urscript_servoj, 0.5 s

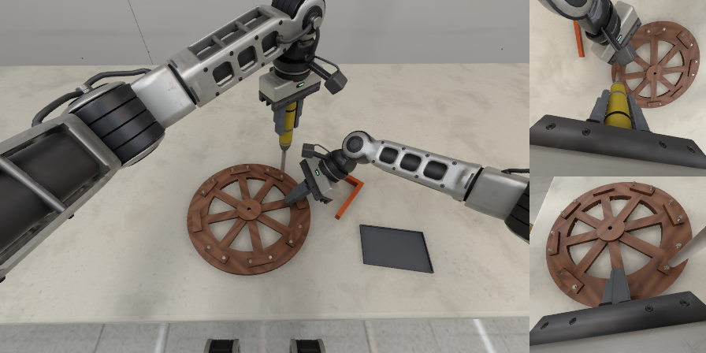R joints 52 34 -78 75 106 -57 -81, 433 -65 26, -15 66 -74, 97 23 0, 0. L joints 72 -5 -62 59 -122 104 -88, 507 -47 206, 1 0 -100, -60 80 0, 30. Torso joints 440. Base. Head 0 53. Camera 113 0 545, 60 0 -80, 0 -100 0
servoj([0.8997, 0.5924, -1.3686, 1.3171, 1.8506, -1.0014, -1.4120]) # right
rq_move(255) # right
servoj([1.2615, -0.0949, -1.0828, 1.0216, -2.1209, 1.8134, -1.5285]) # left
rq_move(186) # left
set_torso([0.440])
set_base([0.000, 0.000, 0.0000])
set_head([0.0015, 0.9252])

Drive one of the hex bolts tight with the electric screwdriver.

servoj([0.8934, 0.5831, -1.3765, 1.3035, 1.8424, -0.9972, -1.4139]) # right
servoj([1.2642, -0.0966, -1.0817, 1.0162, -2.1199, 1.8137, -1.5315]) # left
rq_move(209) # left
set_base([0.000, 0.000, -0.0002])
set_head([0.0001, 0.9252])
